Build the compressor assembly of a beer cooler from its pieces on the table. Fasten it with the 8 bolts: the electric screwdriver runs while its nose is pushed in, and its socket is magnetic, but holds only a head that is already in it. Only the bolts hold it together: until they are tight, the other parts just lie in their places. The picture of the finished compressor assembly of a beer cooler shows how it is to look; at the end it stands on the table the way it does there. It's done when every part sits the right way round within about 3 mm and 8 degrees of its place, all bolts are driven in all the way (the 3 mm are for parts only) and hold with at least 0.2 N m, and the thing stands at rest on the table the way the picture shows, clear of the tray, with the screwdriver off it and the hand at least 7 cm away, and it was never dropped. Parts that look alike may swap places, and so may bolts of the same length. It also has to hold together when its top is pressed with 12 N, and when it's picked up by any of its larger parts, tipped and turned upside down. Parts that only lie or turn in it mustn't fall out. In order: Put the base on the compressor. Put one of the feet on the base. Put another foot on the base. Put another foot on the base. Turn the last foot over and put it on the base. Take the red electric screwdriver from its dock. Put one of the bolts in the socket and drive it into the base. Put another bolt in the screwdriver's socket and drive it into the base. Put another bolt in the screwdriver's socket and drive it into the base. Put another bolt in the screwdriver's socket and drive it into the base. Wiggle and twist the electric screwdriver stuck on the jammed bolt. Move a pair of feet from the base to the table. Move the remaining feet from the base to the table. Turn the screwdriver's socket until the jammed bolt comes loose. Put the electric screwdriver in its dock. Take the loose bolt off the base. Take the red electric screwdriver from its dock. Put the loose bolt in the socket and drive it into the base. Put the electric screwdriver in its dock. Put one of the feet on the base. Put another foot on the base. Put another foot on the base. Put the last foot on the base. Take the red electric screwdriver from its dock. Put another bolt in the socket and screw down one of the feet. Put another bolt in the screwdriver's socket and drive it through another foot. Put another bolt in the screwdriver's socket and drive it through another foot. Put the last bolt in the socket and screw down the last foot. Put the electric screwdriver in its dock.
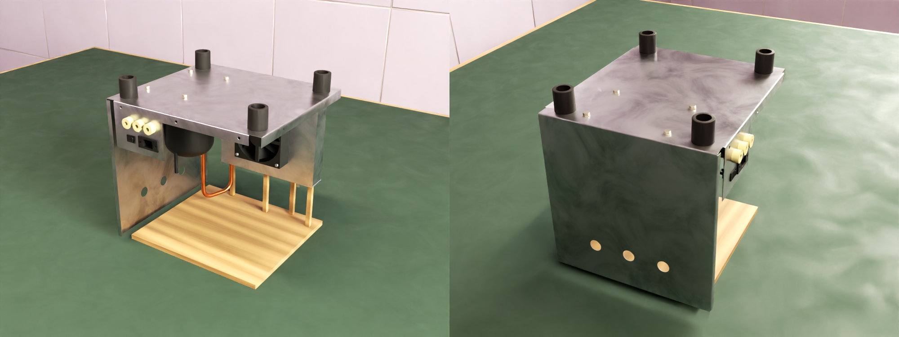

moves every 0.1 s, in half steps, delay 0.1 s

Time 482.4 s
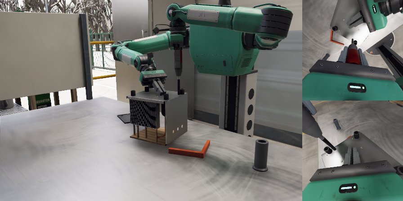C514 R512564527537552423410499456005e456526654 L528537532501600492524507597033e602497482

L500500506499500501500
hold
hold
hold
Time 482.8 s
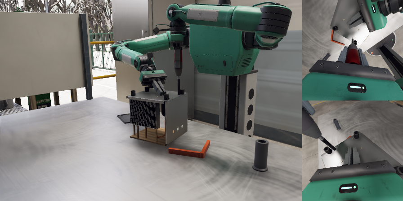C514 R512564527537552423410499456005e456526654 L528537532500600490523509597034e601496482

hold
L500502503500500500468
hold
hold
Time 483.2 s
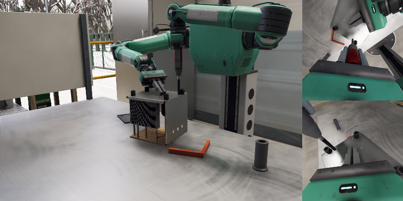C514 R512564527537552423410499456005e456526654 L528537532500600490523509597033e601496482

hold
hold
L499502501
hold
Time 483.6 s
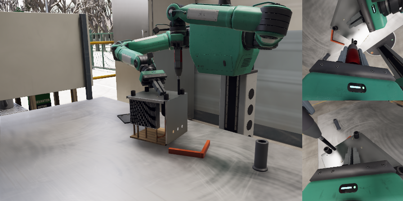C514 R512564527537552423410499456005e456526654 L528537532500600490523509597034e601495482

hold
hold
hold
L500502503501502501500
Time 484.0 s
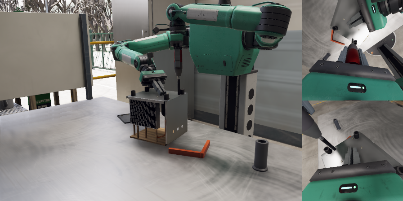C514 R512564527537552423410499456005e456526654 L528537532501599490523510597034e601495483

L500502506499502501500
L500500506499500501500
hold
hold
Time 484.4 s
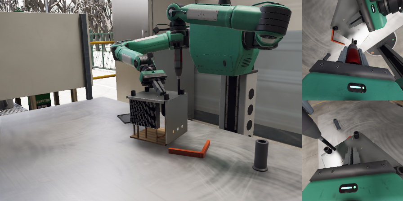C514 R512564527537552423410499456005e456526654 L529537533500599489524511597033e601495483

L500504503
L499502501
hold
hold
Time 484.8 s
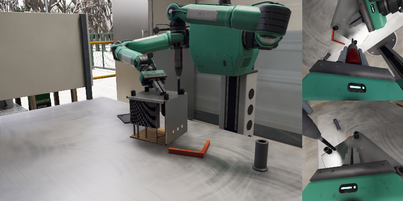C514 R512564527537552423410499456005e456526654 L529537533500599489524511597034e601495483

hold
hold
L498502504499500501500
L500502508496500501500e496484504
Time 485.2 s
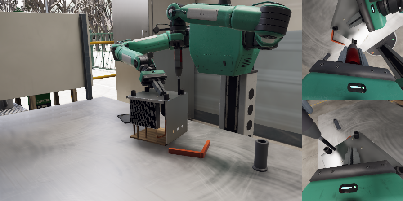C514 R512564527537552423410499456005e456526654 L529537533500599489523511597033e601495483

L500500508496500501500
hold
hold
L500502506496502501500
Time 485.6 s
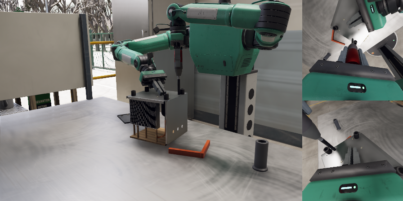C514 R512564527537552423410499456005e456526654 L529537533500599487523512597033e600493483

hold
hold
L498502504
hold
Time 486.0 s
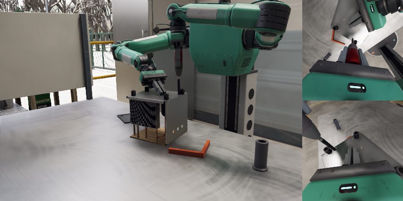C514 R512564527537552423410499456005e456526654 L529537533500599487523513596034e600493483

hold
hold
L500502506496500501500
L500502508494500503500e494488505
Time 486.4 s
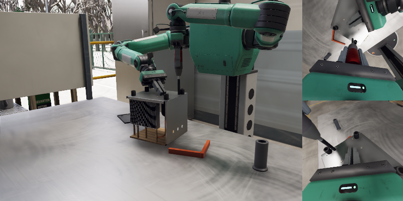C514 R512564527537552423410499456005e456526654 L529537533500599487523513596034e600493483

L499502511491502502500
L500502508
hold
hold
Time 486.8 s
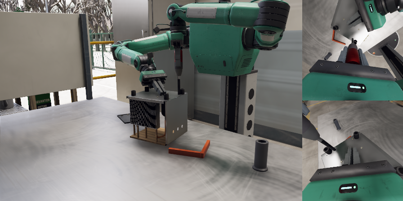C514 R512564527537552423410499456005e456526654 L529537534500599485523514596033e600491484

hold
hold
hold
hold
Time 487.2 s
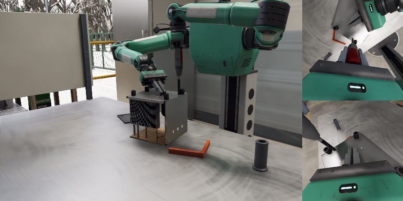C514 R512564527537552423410499456005e456526654 L529537534500599486524514596033e600491484

hold
hold
L499502511491500502500
L498502513489500502500
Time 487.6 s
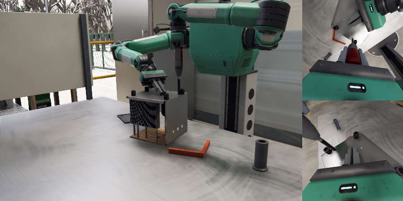C514 R512564527537552423410499456005e456526654 L529536534500599484523515596033e600491484

L498502510
hold
hold
hold
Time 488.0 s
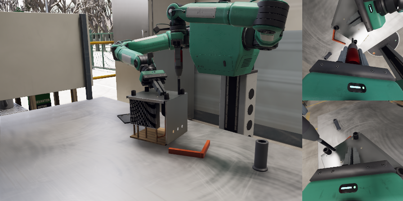C514 R512564526537552423410499456005e456526654 L529536534500599485523515596034e599491484

hold
hold
L498504510490502504500
L498504510
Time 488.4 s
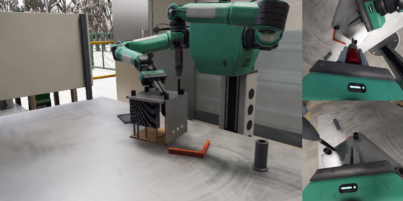C514 R512564527537552423410499456005e456526654 L529536534500599484523515596034e599491484

hold
L498504510
L499502511487502504500e490480509
L501502513484502503500
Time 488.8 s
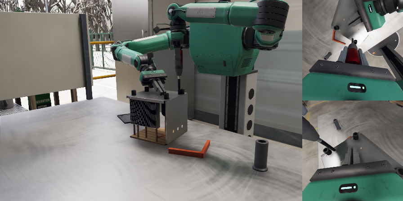C514 R512564526537552423410498456005e456526654 L529536535500599483523516596034e599490484

R500554508514500504500 L499502511
hold
R500554506
L498504507
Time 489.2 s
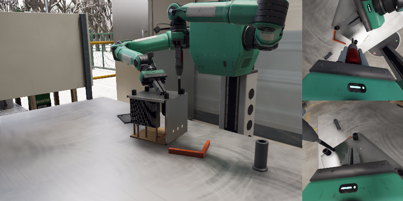C514 R512563527537552423411498455005e456526654 L529536535500598483523517596034e599489485

hold
hold
hold
hold
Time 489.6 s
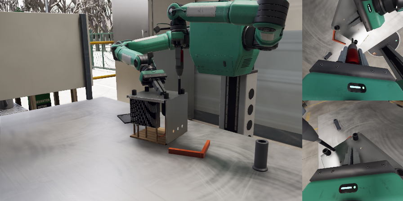C514 R512563527537552423411498455005e456526654 L529536535500599483523517596034e599489485

L498502507
L500504508484500503500
L499502511483500505500
hold
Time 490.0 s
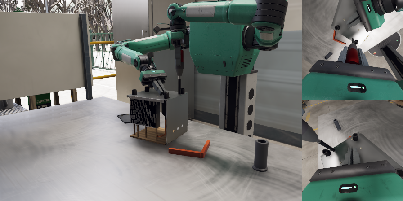C514 R512563527537552423411498455005e456526654 L529536536499598481523518596034e598488485

L498504507484502503500
hold
hold
hold
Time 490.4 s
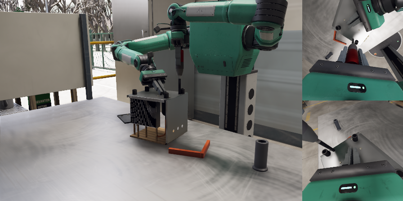C514 R512563527537552423411498455005e456526654 L529536536499598481523519595034e598488485

hold
L498506507486500502500
L500504506
hold
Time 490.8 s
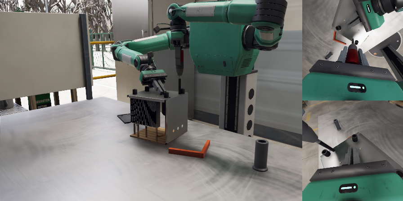C514 R512563527537552423411498455005e456526654 L529536536499598482523518596033e598488485

Le487482509
L500504508480502502500e484470515
L501504510479502503500e481464517
L500502508479500503500
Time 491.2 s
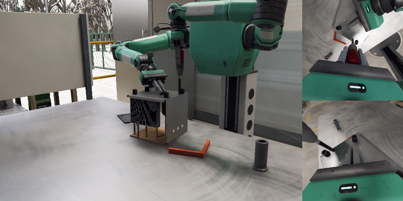C514 R512563527537552423411498455005e456526654 L529536537499598480524520595035e598485486

hold
L498506504
L498504504
hold
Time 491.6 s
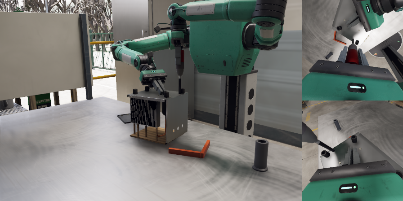C514 R512563527537552423411498455005e456525654 L529536537499598480523519595034e598485486

hold
L500504506
L500506506
L500504506
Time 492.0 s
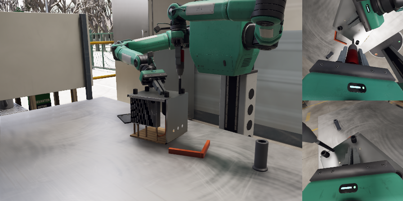C514 R512563527537552423411498455005e456525654 L529535537499598479523521595035e598484486

L500506506
R500558506 L500504506
L500506506
L500504506
